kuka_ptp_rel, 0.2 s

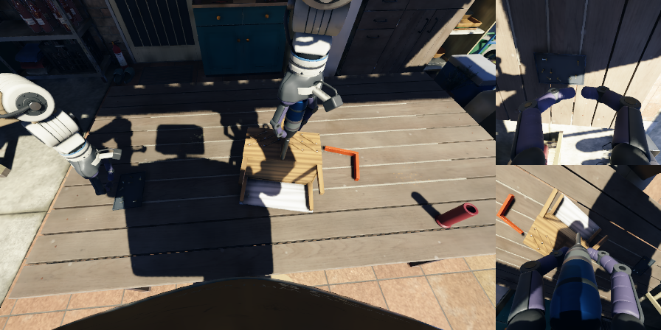R joints 120 1 -115 78 -72 33 47, 427 -95 342, 1 0 -100, -50 87 0, 22, tips 0 -20 145, 0 18 146. L joints 84 50 -102 82 -72 -2 136, 402 412 138, -1 1 -100, -97 -24 0, 7, tips 0 12 130, 0 -12 130. Torso joints 585. Base. Head 0 55. Camera 90 2 683, 57 0 -82, 0 -100 0

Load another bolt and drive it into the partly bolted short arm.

R: PTP_REL {A1 0.03, A2 0.03, A3 0.03, A4 0.07, A5 -0.01, A6 -0.01, A7 0.03}
R: GRIP(7.5)
L: PTP_REL {A1 -5.42, A2 -2.38, A3 -0.71, A4 -5.21, A5 5.43, A6 -1.06, A7 -2.68}
